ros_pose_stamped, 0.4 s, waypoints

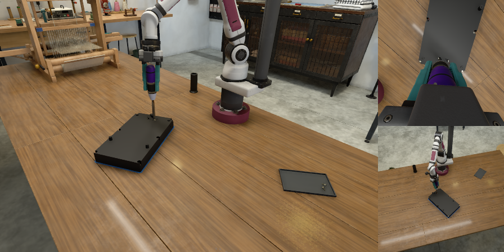R 335 -132 184, 16 13 -98, 63 -77 0, 34. Camera 803 615 538, -57 -64 -52, -75 66 1
pose: {position: {x: 0.3353, y: -0.1318, z: 0.1836}, orientation: {x: -0.937, y: -0.334, z: -0.099, w: 0.037}}
gripper: {position: 0.0344}

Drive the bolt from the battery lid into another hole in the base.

pose: {position: {x: 0.3345, y: -0.1299, z: 0.1827}, orientation: {x: -0.867, y: -0.488, z: -0.090, w: 0.054}}
gripper: {position: 0.0002}
